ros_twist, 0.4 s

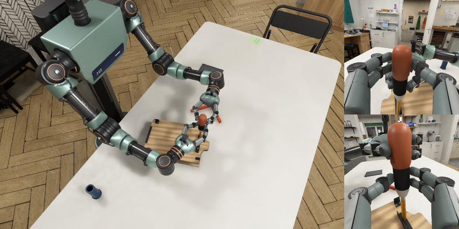R 636 -36 208, 19 98 -1, 98 -19 -1, 23, tips 0 -20 145, 12 20 146, -12 20 146. L 637 -25 257, 16 -99 -1, -99 -16 2, 27, tips 0 22 145, 12 -22 146, -12 -22 146. Base. Camera 829 -524 1088, -32 46 -83, 86 51 -5

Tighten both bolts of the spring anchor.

right_twist: {linear: {x: 0.000, y: 0.000, z: 0.000}, angular: {x: 0.00, y: 0.00, z: 0.00}}
right_gripper: {position: 0.008}
right_thumb: {thumb_x: 0.000, thumb_y: 0.000, thumb_z: 0.000}
right_index: {index_x: 0.000, index_y: 0.000, index_z: 0.000}
right_middle: {middle_x: 0.000, middle_y: 0.000, middle_z: 0.000}
left_twist: {linear: {x: 0.000, y: 0.000, z: 0.000}, angular: {x: 0.00, y: 0.00, z: 0.00}}
left_gripper: {position: 0.012}
left_thumb: {thumb_x: 0.000, thumb_y: 0.000, thumb_z: 0.000}
left_index: {index_x: 0.000, index_y: 0.000, index_z: 0.000}
left_middle: {middle_x: 0.000, middle_y: 0.000, middle_z: 0.000}
cmd_vel: {linear: {x: 0.000, y: 0.000}, angular: {z: 0.000}}
